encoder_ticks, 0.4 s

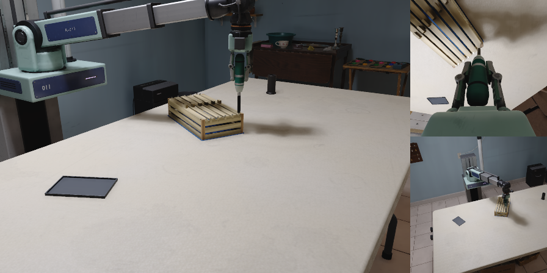R joints -15 99 163 163 1 -99 80, 796 207 199, -2 1 -100, 90 43 -1, 30. Torso joints 580. Base. Camera 1405 -873 449, -53 77 -35, 82 57 -1
1876,3169,163,163,2057,918,2957,30,580,0,0,2048

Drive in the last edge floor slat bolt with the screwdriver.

1877,3164,164,164,2062,918,2957,0,580,0,0,2048
